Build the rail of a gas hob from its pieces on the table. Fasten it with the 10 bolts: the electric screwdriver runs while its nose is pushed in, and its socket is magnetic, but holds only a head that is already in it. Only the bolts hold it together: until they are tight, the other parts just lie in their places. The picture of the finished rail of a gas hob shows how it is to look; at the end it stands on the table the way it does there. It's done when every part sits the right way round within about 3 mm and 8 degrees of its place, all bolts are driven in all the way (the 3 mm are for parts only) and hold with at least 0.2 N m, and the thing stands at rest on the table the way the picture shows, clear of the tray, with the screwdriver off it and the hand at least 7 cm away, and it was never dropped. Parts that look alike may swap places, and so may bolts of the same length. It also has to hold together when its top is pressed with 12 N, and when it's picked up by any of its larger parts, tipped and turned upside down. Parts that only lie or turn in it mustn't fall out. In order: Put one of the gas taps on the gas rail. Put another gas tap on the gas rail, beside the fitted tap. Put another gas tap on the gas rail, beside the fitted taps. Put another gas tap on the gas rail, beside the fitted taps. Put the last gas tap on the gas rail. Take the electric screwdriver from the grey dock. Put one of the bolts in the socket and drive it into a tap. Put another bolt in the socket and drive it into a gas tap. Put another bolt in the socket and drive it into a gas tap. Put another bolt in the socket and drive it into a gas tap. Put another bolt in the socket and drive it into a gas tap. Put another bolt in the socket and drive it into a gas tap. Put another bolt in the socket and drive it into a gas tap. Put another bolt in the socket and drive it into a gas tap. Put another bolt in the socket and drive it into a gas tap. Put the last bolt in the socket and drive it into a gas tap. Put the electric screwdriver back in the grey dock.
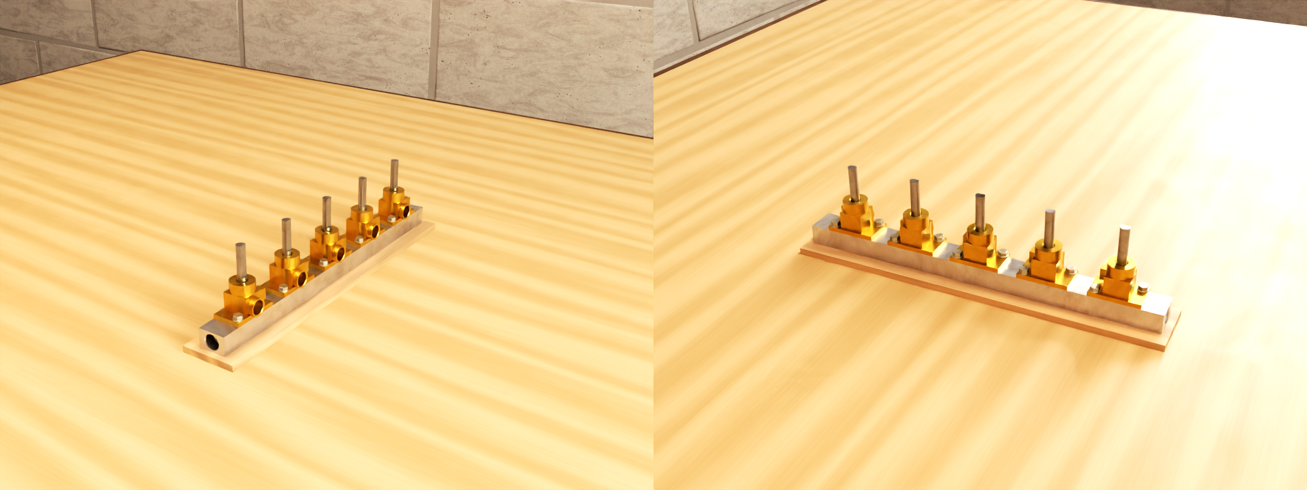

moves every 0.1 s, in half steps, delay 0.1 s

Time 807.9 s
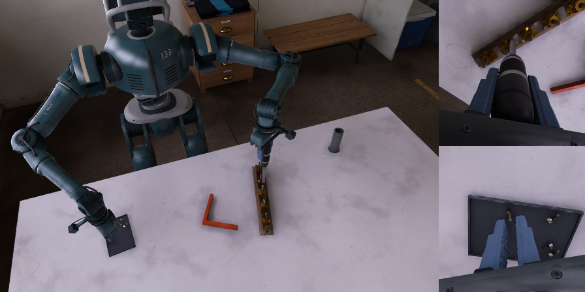C546 R390770408500600500430499571012e334690453 L530724461499600503433502426033e556676529

hold
hold
hold
hold
hold
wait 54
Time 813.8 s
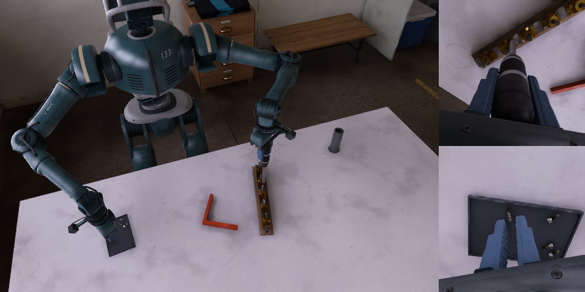C546 R390770408500600500430499571012e334690453 L530724461499600503433502426033e556676529

hold
hold
hold
hold
hold
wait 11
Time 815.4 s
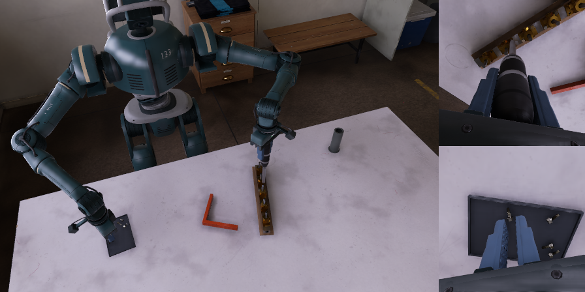C546 R390770408500600500430499571012e334690453 L530724461499600503433502426033e556676529

hold
hold
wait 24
L499502504
L500508506
L501510504
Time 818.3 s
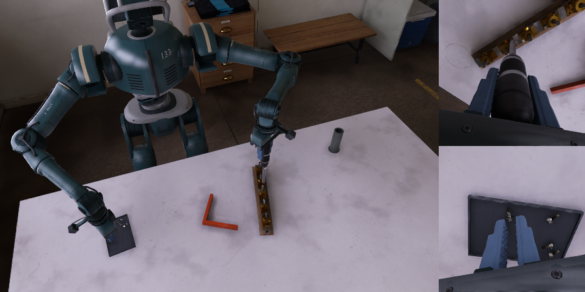C546 R390770408500600500430499571012e334690453 L530725461499600503433502426033e557676530

L499510502
L498510501
L500510500
L500510500
L500510500
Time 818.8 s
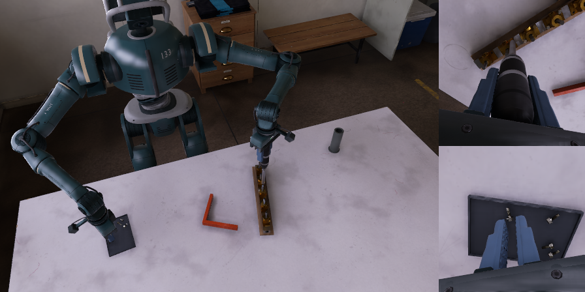C546 R390770408500600500430499571012e334690453 L530728462499600503433502426033e557677531

L500510500
L500512500
hold
hold
L499510502
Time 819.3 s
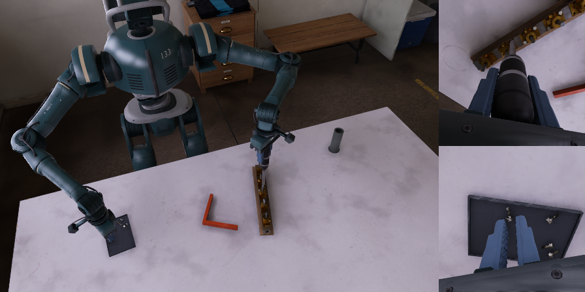C546 R390770408500600500430500571012e334690453 L530729461499600503433501426033e557677531

hold
hold
L499510502
hold
hold
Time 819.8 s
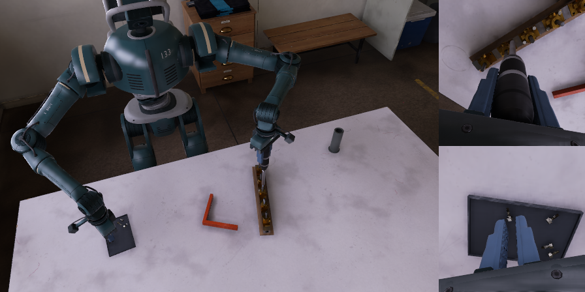C546 R390770408500600500430500571012e334690453 L530729461499600502433501426033e556677531

L501510502
hold
hold
hold
Le496526501
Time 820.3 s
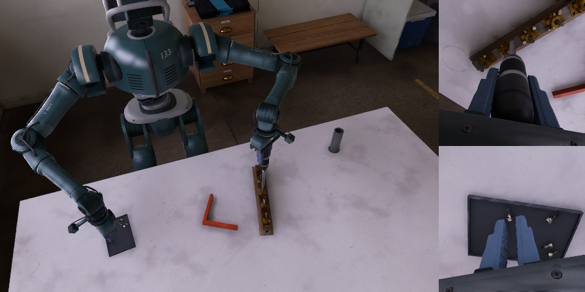C546 R390770408500600500430500571012e334690453 L530729461499600502433501426033e557677531

hold
hold
hold
hold
hold
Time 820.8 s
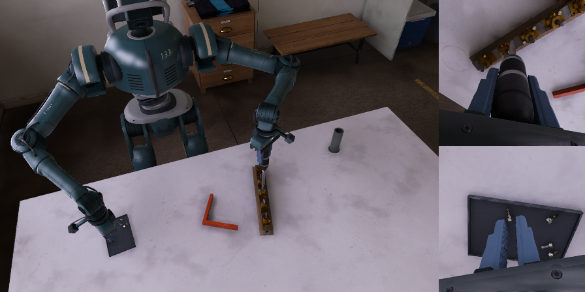C546 R390770408500600500430500571012e334690453 L530729461499600502433501426033e556680531

L499512502
hold
hold
L501510502
hold
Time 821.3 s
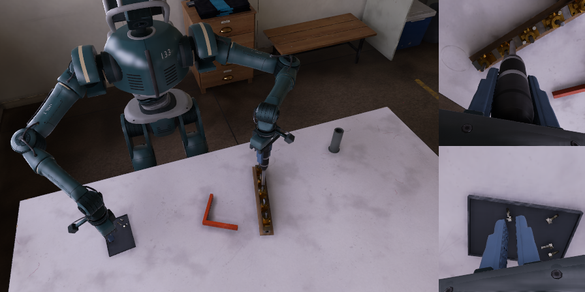C546 R390770408500600500430500571012e334690453 L530729461499600502433501426033e556680531

hold
hold
hold
hold
hold
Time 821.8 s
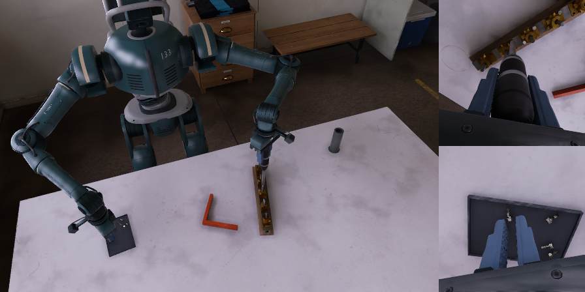C546 R390770408500600500430500571012e334690453 L530729461499600502433501426033e556680531

L501510502502500501500
hold
hold
hold
hold
